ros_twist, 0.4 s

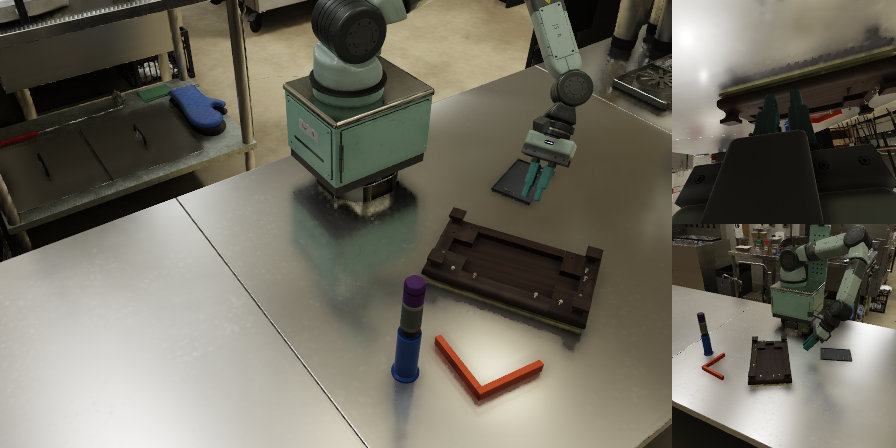R 344 202 84, 25 -55 -80, 92 40 2, 15. Camera 972 -709 882, -63 42 -65, 56 83 0

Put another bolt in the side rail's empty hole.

twist: {linear: {x: -0.068, y: 0.096, z: -0.011}, angular: {x: -0.20, y: -0.13, z: 0.96}}
gripper: {position: 0.016}
